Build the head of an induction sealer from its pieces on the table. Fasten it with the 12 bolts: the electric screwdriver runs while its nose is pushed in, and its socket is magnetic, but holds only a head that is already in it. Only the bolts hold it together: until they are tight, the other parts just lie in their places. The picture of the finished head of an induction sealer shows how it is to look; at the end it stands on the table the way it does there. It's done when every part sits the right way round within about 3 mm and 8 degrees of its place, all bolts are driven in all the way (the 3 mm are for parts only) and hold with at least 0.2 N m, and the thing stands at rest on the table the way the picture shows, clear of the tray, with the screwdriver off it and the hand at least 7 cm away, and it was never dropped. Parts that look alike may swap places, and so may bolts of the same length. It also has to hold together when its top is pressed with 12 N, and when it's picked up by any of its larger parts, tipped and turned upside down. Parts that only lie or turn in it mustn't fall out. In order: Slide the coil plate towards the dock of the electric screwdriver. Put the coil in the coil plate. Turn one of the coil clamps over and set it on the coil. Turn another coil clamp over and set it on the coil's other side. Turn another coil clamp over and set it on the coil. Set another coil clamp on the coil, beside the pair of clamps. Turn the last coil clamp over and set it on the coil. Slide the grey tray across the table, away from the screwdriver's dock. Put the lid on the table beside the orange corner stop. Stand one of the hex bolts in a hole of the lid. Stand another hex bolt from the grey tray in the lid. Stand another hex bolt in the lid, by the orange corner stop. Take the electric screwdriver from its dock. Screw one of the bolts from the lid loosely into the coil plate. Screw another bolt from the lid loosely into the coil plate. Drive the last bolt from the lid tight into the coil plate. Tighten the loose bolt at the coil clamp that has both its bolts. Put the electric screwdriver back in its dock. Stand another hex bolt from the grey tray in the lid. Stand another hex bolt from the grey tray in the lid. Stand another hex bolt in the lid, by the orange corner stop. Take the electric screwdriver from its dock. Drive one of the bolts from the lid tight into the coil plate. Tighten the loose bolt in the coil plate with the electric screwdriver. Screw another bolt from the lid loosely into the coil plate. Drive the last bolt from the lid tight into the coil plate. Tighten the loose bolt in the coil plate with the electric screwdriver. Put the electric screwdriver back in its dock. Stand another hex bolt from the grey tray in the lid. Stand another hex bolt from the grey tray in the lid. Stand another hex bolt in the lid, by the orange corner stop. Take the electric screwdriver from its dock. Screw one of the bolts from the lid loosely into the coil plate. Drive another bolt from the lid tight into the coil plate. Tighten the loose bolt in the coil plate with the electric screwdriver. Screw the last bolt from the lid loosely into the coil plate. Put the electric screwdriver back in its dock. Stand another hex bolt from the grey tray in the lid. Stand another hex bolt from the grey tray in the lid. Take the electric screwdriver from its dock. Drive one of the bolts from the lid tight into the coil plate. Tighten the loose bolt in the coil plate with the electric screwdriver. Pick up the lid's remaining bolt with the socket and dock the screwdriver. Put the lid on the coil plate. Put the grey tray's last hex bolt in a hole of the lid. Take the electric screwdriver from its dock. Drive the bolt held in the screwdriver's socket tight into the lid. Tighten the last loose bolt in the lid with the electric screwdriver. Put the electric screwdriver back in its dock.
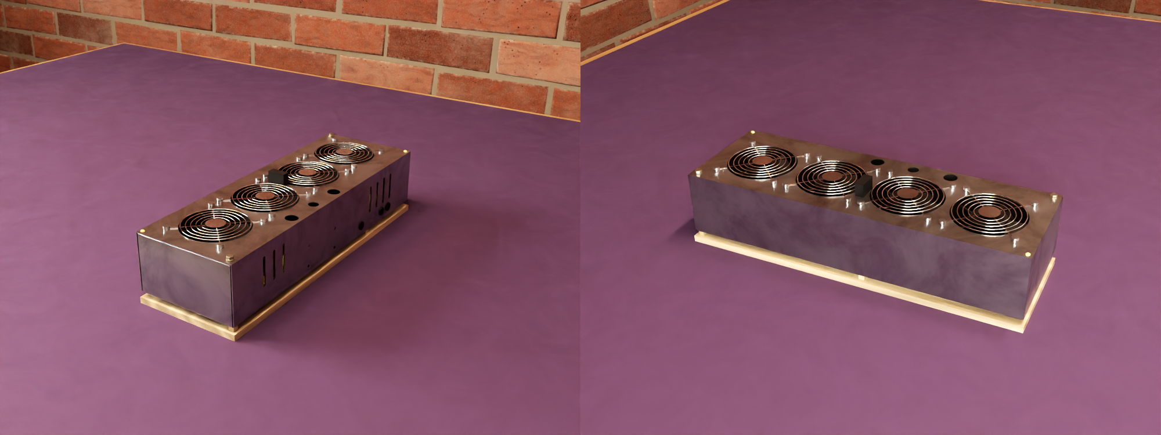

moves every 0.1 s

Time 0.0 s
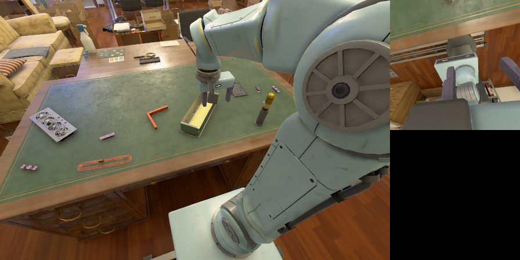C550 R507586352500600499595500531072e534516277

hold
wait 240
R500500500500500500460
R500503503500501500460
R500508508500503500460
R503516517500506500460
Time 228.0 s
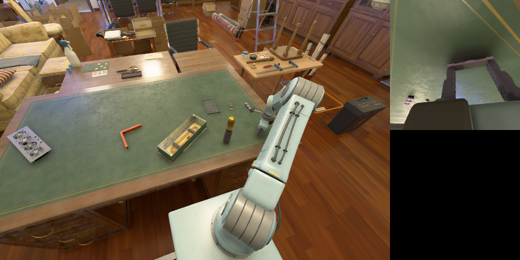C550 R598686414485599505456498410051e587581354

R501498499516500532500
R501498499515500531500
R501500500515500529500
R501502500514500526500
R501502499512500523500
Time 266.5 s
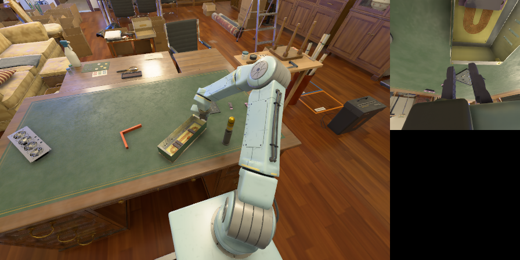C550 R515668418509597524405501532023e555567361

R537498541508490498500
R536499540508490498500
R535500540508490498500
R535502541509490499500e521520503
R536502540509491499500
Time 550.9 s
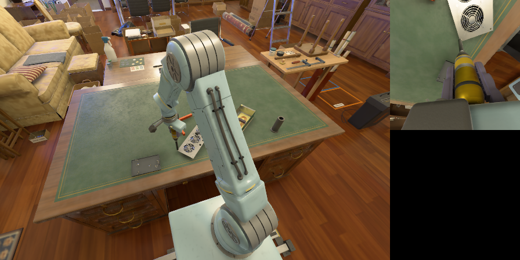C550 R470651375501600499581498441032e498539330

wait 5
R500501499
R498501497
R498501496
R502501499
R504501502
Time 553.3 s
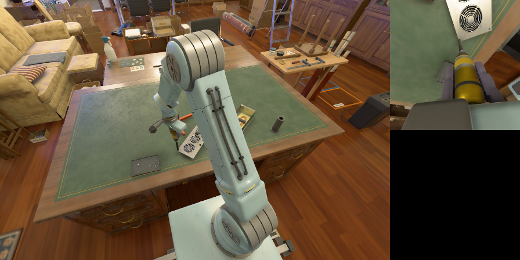C550 R470651375502600499581498441032e498539329

R500503500
R499504500
R499504499
hold
R500500500
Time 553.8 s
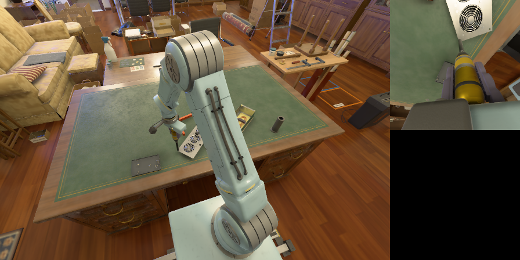C550 R470652374502600499581498441032e497539329

R500496500
R500492499
R500488500
R501486500
R501485501
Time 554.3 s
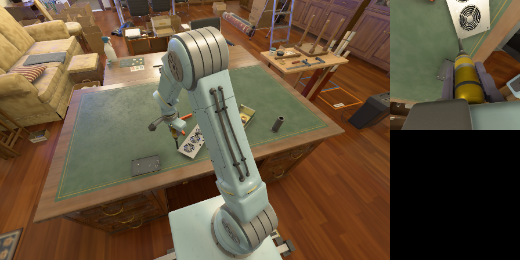C550 R470647374501600499581499441032e499537327

R501487501
R501493500
hold
R500499500
hold
hold
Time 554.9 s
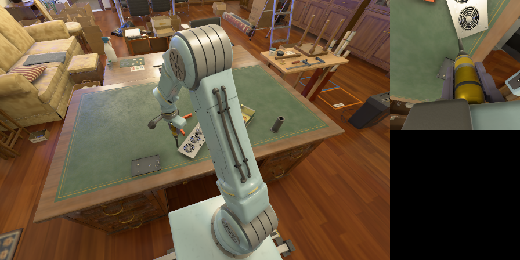C550 R470644374501600499581499441032e501535326

hold
hold
hold
hold
hold
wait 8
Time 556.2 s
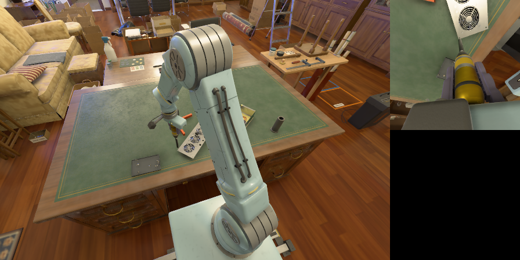C550 R470644374501600499581499441032e500535326

R501497500
R503491501
R509483503500499500500
R517475507500498500500
R525474511500497500500
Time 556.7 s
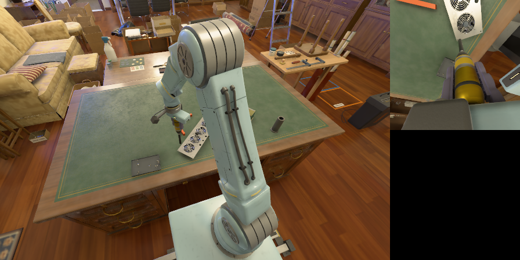C550 R476636377501600499582499443032e505532323

R534481516500496500500
R541489520499496500500e524497506
R545494522499496499500
R546496523500495499500
R545497523500495500500
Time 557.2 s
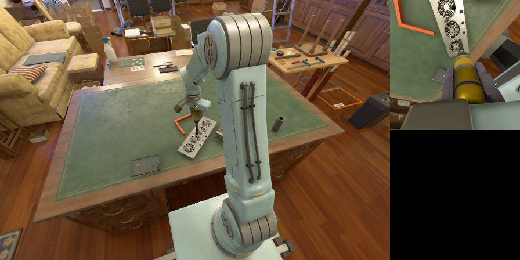C550 R496631387501600499586498449032e516531326

R546498524500495500500
R545499523500495500500
R545499521500495499500
R547499520500496499500
R548499521500496500500
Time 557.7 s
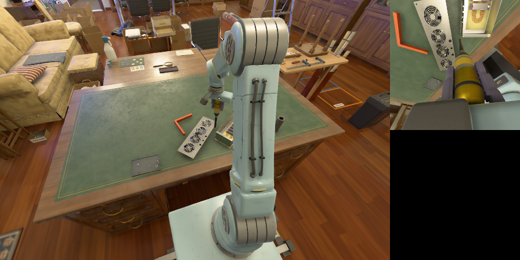C550 R523631400501600498591498458032e527534333

R546500522500495500500
R543501521500496500500
R533501517500497500500
R523503511
R511509506500499499500
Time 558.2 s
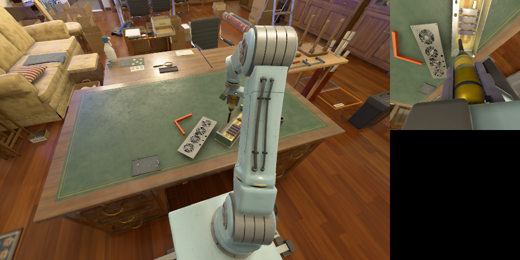C550 R541633409501600498593499464032e537539340

R504517502
R501524500
R502527499
R501521500
R500514500
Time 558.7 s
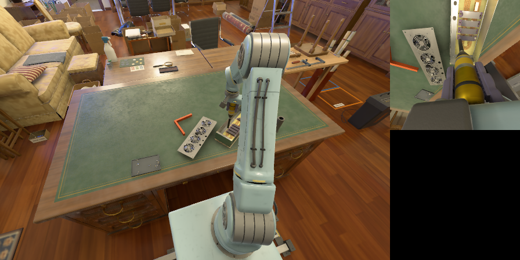C550 R542645410501600498593498464032e538544345

hold
hold
hold
hold
hold
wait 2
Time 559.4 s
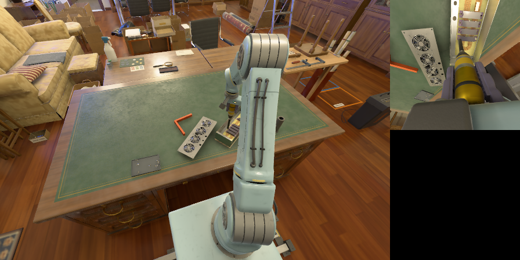C550 R542646410501600498593498464032e538544346

hold
hold
hold
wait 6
R500501500
R498504501
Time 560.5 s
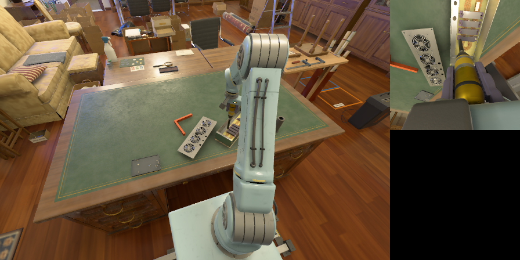C550 R542646410501600498593498464032e538544346

R498505502
R499505502
R500504500
R500503500e504501501
R500502500
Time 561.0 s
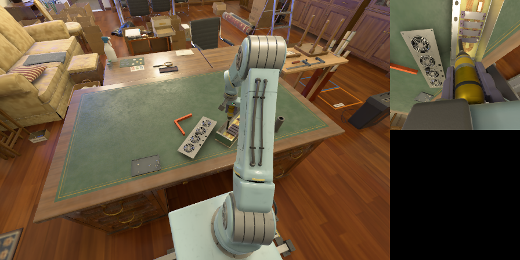C550 R542649410501600498593498464032e538546348

R500503500
R499503500
hold
R500500501
hold
